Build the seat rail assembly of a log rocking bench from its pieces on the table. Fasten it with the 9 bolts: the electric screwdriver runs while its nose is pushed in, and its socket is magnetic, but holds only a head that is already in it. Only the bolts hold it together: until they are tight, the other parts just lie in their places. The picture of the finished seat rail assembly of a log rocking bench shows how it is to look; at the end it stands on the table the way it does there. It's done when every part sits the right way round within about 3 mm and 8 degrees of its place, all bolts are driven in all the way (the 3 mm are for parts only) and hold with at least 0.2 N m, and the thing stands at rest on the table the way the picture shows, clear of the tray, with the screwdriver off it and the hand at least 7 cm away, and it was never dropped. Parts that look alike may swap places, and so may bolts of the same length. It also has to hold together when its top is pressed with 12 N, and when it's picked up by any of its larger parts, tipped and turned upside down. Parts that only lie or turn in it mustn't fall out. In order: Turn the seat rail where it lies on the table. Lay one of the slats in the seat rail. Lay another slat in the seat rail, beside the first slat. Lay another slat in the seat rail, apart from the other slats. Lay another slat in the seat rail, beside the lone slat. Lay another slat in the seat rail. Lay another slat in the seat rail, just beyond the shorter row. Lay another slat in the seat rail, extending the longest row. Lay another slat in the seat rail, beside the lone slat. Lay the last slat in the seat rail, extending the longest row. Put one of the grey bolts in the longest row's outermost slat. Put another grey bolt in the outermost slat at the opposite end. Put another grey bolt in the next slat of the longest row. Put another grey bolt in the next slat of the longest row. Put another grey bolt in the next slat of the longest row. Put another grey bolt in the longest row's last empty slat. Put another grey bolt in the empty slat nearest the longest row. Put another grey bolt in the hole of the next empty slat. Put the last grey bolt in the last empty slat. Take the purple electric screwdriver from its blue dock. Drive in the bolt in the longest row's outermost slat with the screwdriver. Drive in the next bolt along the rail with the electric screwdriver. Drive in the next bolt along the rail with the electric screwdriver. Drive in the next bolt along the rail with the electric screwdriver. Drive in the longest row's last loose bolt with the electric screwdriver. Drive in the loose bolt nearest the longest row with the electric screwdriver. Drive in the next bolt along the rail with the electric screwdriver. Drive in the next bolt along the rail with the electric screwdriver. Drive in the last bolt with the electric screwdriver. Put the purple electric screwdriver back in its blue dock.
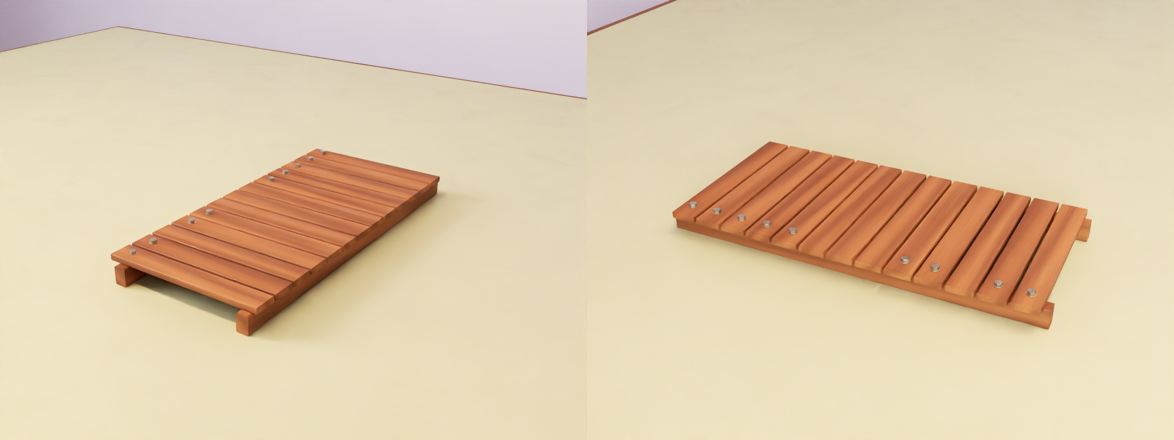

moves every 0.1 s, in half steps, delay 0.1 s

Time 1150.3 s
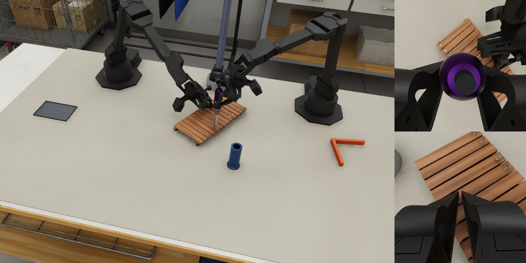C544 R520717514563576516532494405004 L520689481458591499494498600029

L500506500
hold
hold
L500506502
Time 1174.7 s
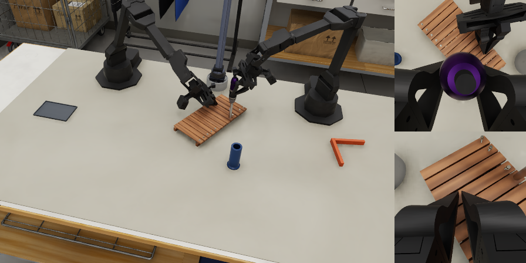C544 R525717518563576517532494405004 L536688499458591498495500600029

hold
hold
hold
hold
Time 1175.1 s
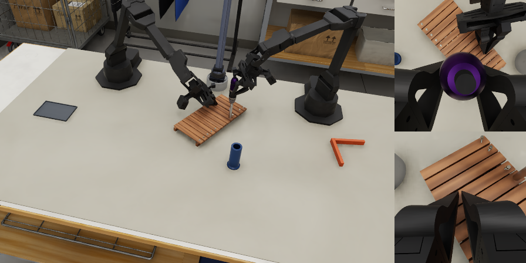C544 R525717518563576517532494405004 L536689499458591498495500600029

hold
hold
L500504500
L500504500500500498500
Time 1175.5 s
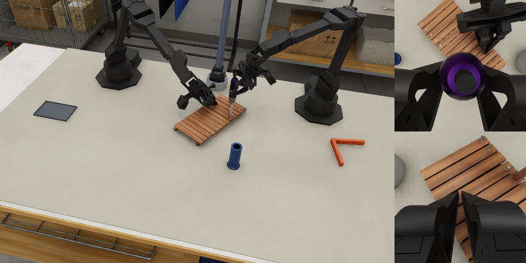C544 R525717518563576517532494405004 L536689499458591498495500600029

hold
L500506498
hold
hold
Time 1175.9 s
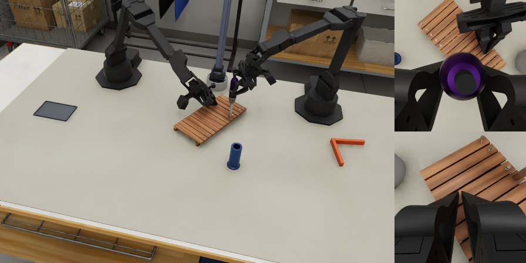C544 R525717518563576517532494405004 L536689499458591498494500600029

L500506500
L500506498
hold
hold
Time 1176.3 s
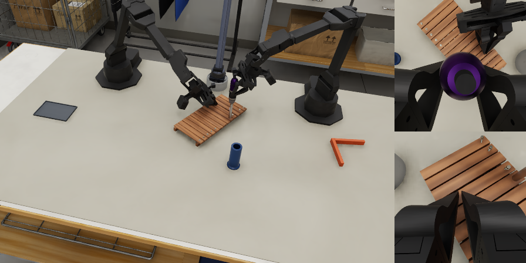C544 R525717518563576517532494405004 L536689499458591498494500600029

L500506498
hold
L502506498
L502508498500502498500
